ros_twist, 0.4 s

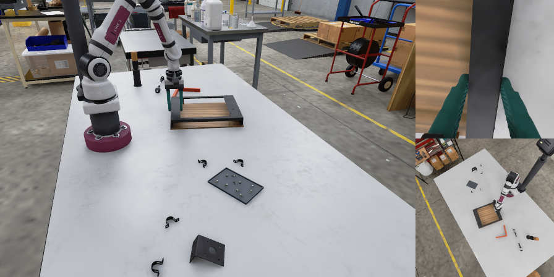R 297 128 41, -1 0 -100, -97 23 1, 40. Camera 53 -998 575, 29 81 -52, 94 -33 1

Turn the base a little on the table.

twist: {linear: {x: 0.003, y: 0.020, z: 0.002}, angular: {x: 0.00, y: 0.01, z: -0.21}}
gripper: {position: 0.030}
